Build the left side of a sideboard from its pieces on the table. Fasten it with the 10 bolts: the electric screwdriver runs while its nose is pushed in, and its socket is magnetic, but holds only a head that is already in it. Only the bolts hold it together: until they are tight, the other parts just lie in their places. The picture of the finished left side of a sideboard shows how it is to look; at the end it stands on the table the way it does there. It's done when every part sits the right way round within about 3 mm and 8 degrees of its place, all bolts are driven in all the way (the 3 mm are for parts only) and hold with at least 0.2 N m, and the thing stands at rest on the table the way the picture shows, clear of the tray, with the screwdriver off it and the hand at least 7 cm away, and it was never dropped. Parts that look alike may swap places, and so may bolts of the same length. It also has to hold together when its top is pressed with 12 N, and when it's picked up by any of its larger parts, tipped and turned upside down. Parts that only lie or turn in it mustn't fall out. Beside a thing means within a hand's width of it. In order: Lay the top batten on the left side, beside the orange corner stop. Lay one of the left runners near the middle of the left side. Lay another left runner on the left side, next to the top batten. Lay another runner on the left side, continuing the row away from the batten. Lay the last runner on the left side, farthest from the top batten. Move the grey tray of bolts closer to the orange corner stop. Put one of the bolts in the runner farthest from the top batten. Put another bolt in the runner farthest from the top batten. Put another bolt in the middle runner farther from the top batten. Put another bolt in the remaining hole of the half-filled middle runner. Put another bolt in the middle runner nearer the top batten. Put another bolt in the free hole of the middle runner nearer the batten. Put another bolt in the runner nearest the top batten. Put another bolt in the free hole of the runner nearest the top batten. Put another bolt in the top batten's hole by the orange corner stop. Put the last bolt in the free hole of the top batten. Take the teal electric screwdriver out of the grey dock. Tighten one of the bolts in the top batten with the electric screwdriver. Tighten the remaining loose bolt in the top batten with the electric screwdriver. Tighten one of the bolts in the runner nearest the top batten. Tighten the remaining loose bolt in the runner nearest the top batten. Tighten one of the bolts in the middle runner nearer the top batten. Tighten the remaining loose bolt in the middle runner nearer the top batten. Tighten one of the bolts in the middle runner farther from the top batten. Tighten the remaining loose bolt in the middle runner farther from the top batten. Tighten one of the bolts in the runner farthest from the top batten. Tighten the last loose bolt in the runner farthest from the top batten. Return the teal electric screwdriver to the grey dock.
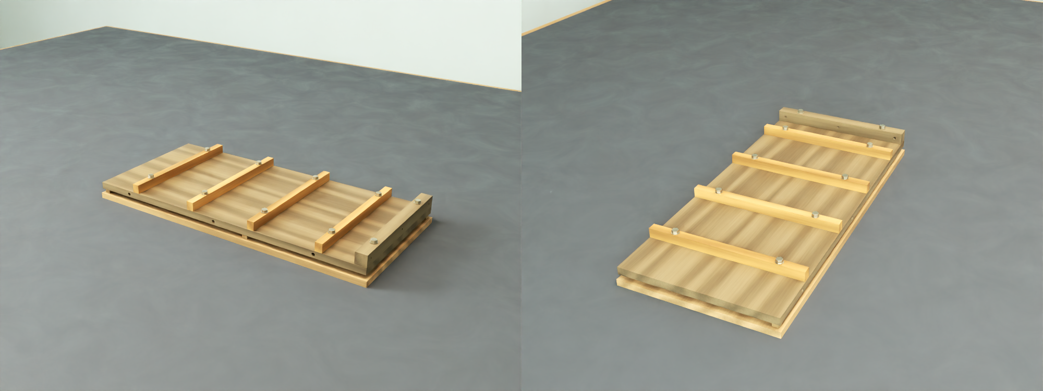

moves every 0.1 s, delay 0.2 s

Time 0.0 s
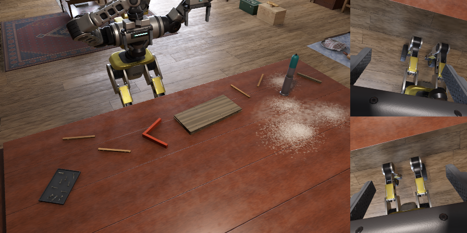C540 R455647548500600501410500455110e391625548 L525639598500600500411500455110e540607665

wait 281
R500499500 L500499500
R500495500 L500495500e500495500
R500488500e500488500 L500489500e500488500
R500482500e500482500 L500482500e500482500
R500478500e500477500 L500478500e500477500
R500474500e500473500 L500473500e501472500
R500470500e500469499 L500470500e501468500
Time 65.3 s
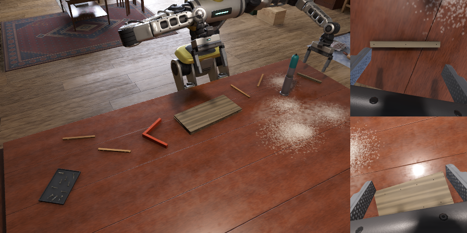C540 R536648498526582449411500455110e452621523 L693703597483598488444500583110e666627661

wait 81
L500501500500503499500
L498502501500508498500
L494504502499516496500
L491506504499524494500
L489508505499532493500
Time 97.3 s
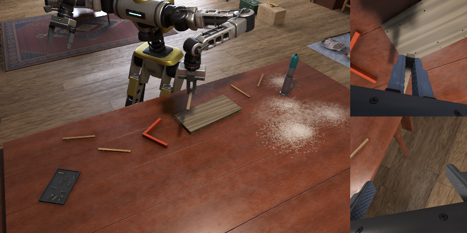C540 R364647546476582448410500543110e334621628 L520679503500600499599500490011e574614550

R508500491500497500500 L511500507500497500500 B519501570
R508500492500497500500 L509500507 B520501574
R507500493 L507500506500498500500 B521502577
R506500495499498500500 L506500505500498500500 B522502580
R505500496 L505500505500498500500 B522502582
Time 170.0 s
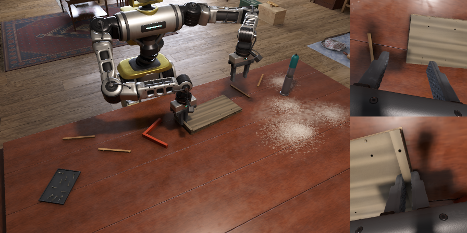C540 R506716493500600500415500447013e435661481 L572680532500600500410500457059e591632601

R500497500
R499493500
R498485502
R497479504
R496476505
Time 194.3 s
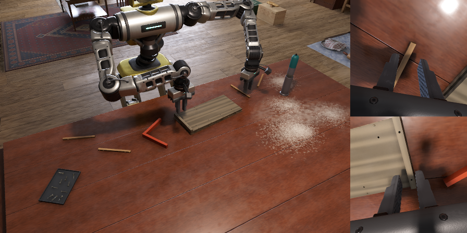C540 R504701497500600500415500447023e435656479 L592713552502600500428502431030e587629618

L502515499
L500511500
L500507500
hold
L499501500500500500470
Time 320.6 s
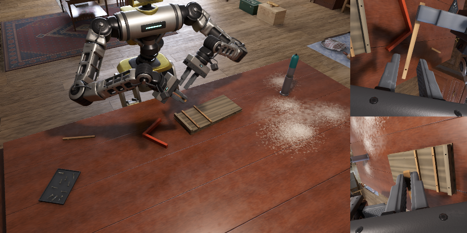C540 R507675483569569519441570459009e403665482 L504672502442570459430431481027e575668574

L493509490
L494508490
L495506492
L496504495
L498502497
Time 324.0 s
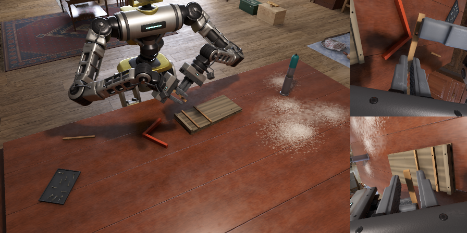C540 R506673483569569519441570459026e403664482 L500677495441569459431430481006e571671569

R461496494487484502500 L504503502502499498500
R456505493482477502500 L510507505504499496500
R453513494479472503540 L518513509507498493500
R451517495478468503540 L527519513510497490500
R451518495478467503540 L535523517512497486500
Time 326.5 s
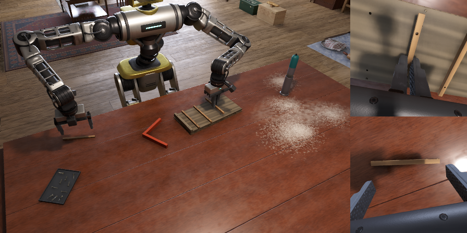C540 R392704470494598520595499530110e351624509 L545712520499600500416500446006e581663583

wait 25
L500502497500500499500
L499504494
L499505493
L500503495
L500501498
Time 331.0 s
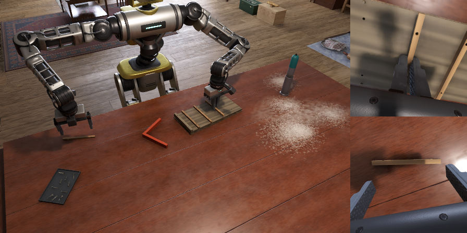C540 R392704470494598520595499530110e351624509 L545714518500600500416500446006e580664581

R500505500 L500506500
R500499500 L500500500
hold
hold
R500500500
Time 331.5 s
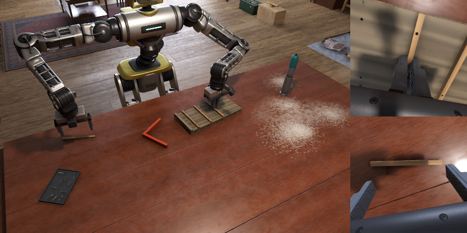C540 R392706470494598520595499530110e351626509 L545715518500600500416500446006e580666581

hold
hold
hold
hold
L500500500500500500516
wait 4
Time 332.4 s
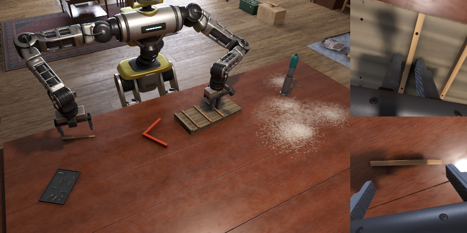C540 R392706470494598520595499530110e351625509 L545715518500600500416500446022e580666581

L500497500
L500493500
L499486502
L498479504
L497475506
L495475507
L495480506
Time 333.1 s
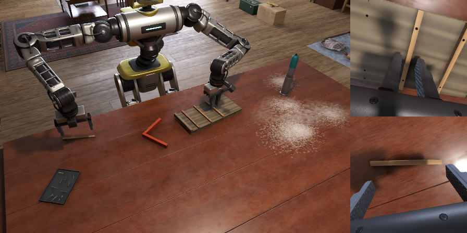C540 R392706470494598520595499530110e351625509 L545709519500600500416500446022e581664581

L497487505e504491498
L499493503
hold
hold
hold
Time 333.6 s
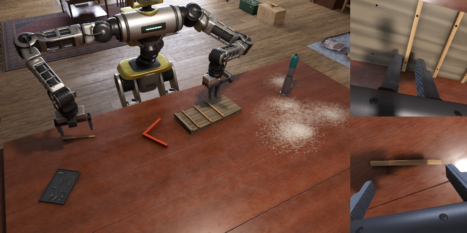C540 R392706470494598520595499530110e351625509 L543700522500600500416500446022e583660580

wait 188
R500500500500501500500
R499501500499504501500
R497501500498509501500
R494502501497517502500
R491504501496524503500
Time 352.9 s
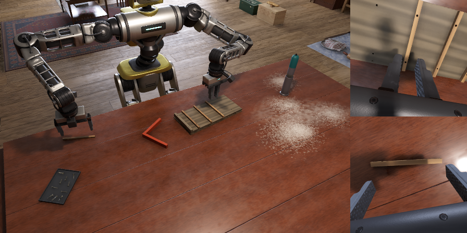C540 R391706469495598519597501524110e351624509 L543700522500600500416500446022e583660580

R490505502495531504500
R489505502495535504460
R488505502494537504460
R488505502494538504460
R488504502495539503460
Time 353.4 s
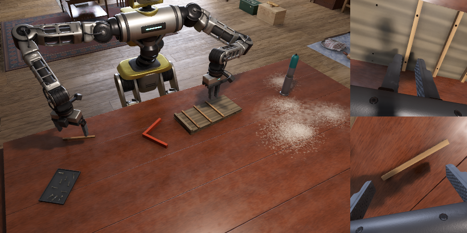C540 R386708470497599513594507466080e350616512 L543700522500600500416500446022e583660580

R487504502495539502460
R487505502495538502500
R488505502495537501500
R489506502495535500500
R490507501496531500500
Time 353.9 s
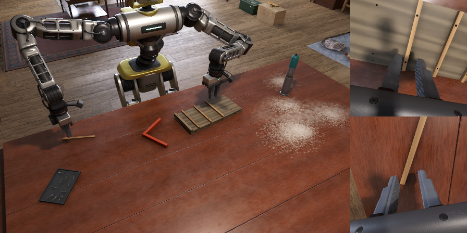C540 R379711471499600505547504412030e350609515 L543700522500600500416500446022e583660580

R492510501497523500500
R495513500498515500500
R497514500499508500500
R499513500
R500510500
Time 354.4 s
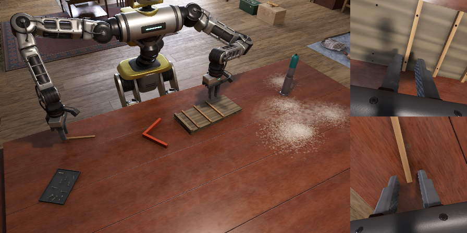C540 R375717472500600500511499401030e350609515 L543700522500600500416500446022e583660580

R500506500
hold
R500501500500500500470
hold
hold
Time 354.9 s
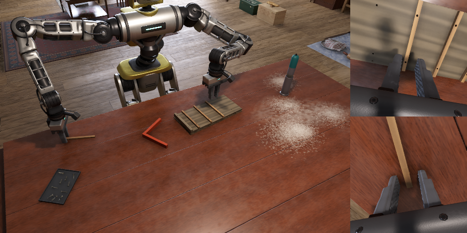C540 R375720472500600499511499401030e350612514 L543700522500600500416500446022e583660580

hold
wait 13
R500497500 L498499499499500501500
R500491500 L494496497498501503500
R504484498500499499500 L488491494496502506500
R509478496501496499500 L480486490493503509500
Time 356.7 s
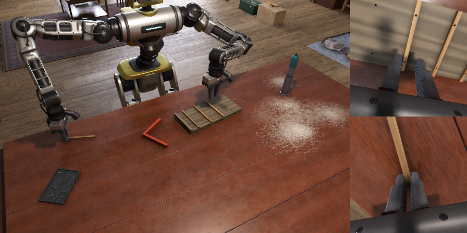C540 R375719472500600499511499401009e350611514 L542700521499600499416499447022e583660580

R518477491501493497500 L472481486490504512500
R527478487501489495500 L466477484488504515500
R536482483501485494500 L464474482487505517506
R542487481500482493500 L464473481486505517500
R546490481500481492500 L465472481486505517500
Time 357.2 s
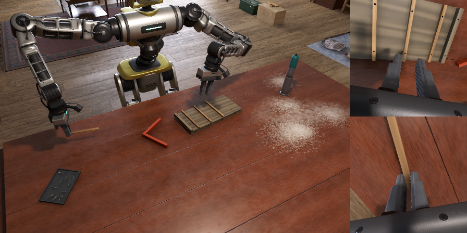C540 R387707466507600501527499404009e350611515 L526689514474595481416469456026e581662578

R547490483500481491500 L464472482485505517500
R547490485499481491500 L467473483486504516500
R547489488498481491500 L472476485488503513500
R548488491497481491500 L479481489491503510500
R548488493497481491500 L486488493493502507500
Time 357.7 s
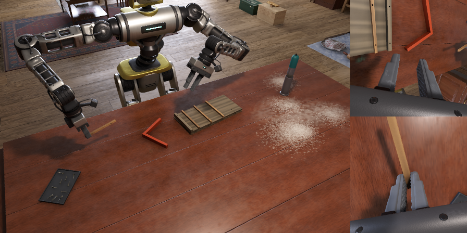C540 R412701458522597506559492420009e352631506 L509674504447576463427437475028e577667574

R548488496497480491500 L493493496496501504500
R549488499496480490500
R550487501495481490500
R549486502495481489500e523519482
R549486505494481489500
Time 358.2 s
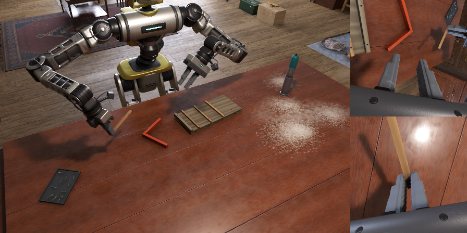C540 R439694456536593509581474447009e363649497 L505670502441570459431431481028e576668573

R549486508494481489500
R549486512493482489500
R548486514492483489500
R546487516492483489500
R545487519492483489500
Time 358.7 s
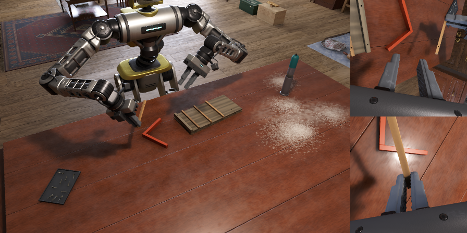C540 R465686461550586513586453482009e377657488 L505670502441570459431431481028e576669573

R545488521492484489500
R545488523491484489500
R544488524490485489500
R542488525490485489500
R539488524491486490500
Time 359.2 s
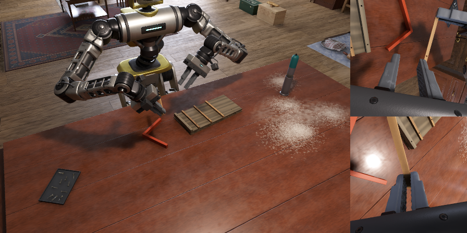C540 R487681471560578517577438513009e389662485 L505671502441570459431431481028e576669573

R534489523492488491500
R527491519493491492500
R518494513495494495500
R510496507498497497500
hold
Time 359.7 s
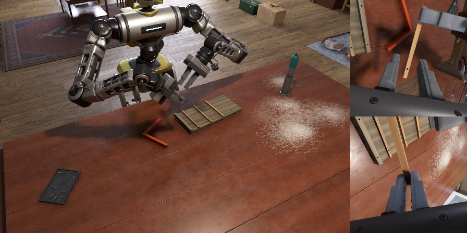C540 R506675484569570519560430540009e403667482 L505671502441570459431431481028e576669573

hold
R499501499500500500500
hold
R500500500
hold
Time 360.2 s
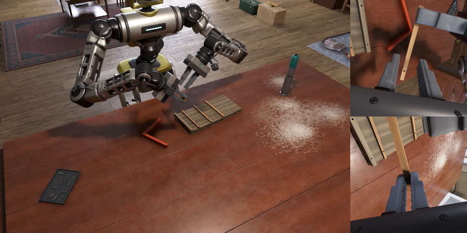C540 R507674484570569520558430541009e404667482 L505671502441570459431431481028e576669573

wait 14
L499501499
L497502498
L496504497
L495506495
L494508493
L493509492
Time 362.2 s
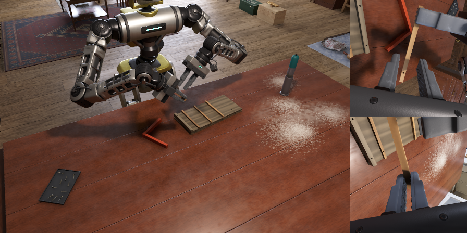C540 R507674484569569520558430541009e404667482 L503672501441570459431431481028e576669572

L493509492
L495508493499500500500
L497505495
L498503497
hold
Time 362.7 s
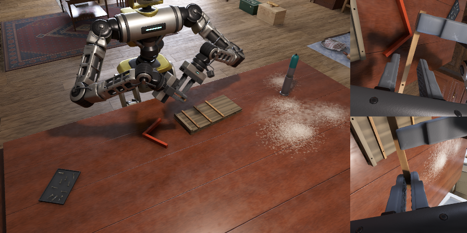C540 R507674484569569520558430541009e404667482 L500676497441570459431430481028e573672570

hold
L500500500500500500472
hold
hold
hold
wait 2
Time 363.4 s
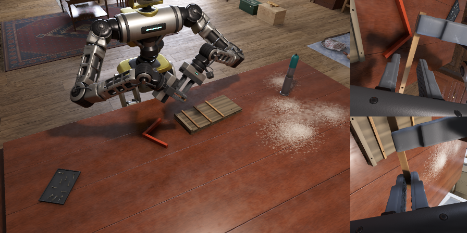C540 R507674484569569520558430541009e404667482 L500677497441570459431430481006e572672569

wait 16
R500500500500500500517
hold
hold
hold
hold
hold
hold
hold
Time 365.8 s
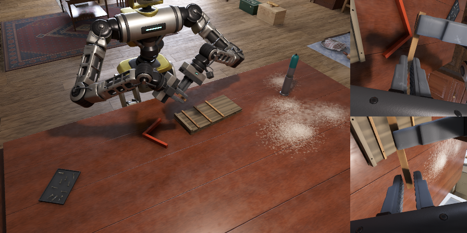C540 R507674484569569520558430541026e404667482 L500677497441570459431430481006e572672569

R498499499
R495496499
R491491498501500499500
R487486497503501498500
R484488499508501496500
R483493502514502494500
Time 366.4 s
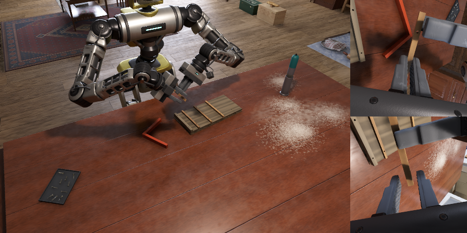C540 R504671483570568521558429540026e401666482 L500677497441570459431430481006e572672569

R485500505522503491500
R489507508529504487500
R492512509533503486540
R493514510535501487540
R494513510534500488540
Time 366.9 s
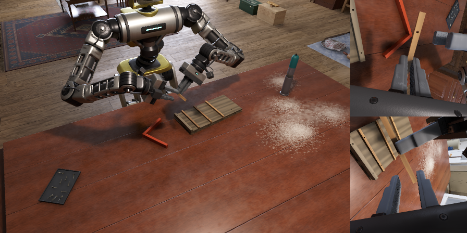C540 R497670485580549536548413512026e391671490 L500677497441570459431430481006e572672569

R493511508530499490540
R494508506522498493540
R496506504515498495540
R498504502508499497540
R499502501503499499534
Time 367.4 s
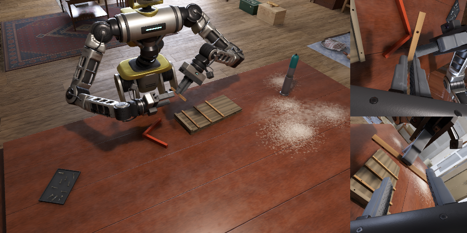C540 R493676489585506552530413461066e389684504 L500677497441570459431430481006e572672569

hold
hold
hold
hold
hold
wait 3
